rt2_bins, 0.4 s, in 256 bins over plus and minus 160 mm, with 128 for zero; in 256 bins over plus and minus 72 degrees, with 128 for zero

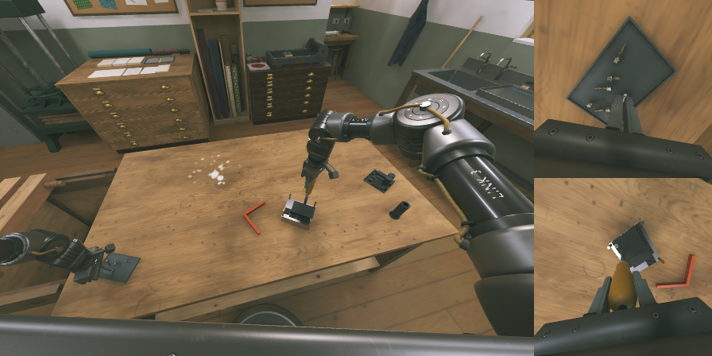R 620 -166 220, 1 0 -100, -74 67 -1, 34. L 300 651 15, 0 0 -100, -93 -37 0, 4. Base. Camera 127 3 803, 66 2 -75, 3 -100 0

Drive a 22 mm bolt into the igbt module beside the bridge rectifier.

0 129 128 127 128 128 128 255 128 129 141 128 128 128 255 128 128 128
